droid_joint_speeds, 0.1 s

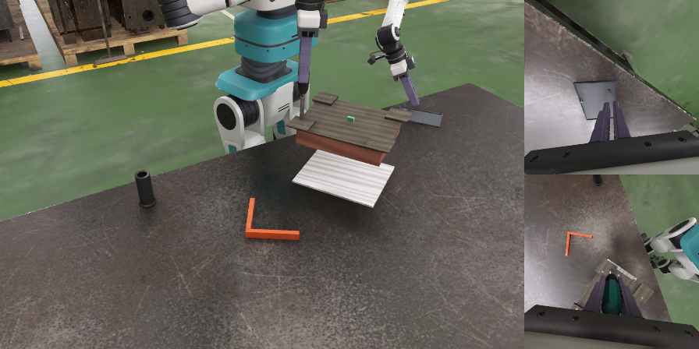R joints 100 62 -80 118 -77 105 -163, 376 -276 321, -2 -2 -100, -66 75 0, 27. L joints 53 61 -91 122 -155 76 -79, 422 310 45, 44 22 -87, -44 90 0, 8. Torso joints 409. Base. Camera 1045 -1125 802, -56 58 -59, 72 69 0

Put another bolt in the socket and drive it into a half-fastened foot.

[0.01, 0.00, 0.00, -0.03, 0.00, 0.01, -0.03, 1.00, 0.00, 0.00, 0.00, 0.00, 0.00, 0.00, 0.00, 0.93, -0.001, 0.000, 0.000, 0.00]
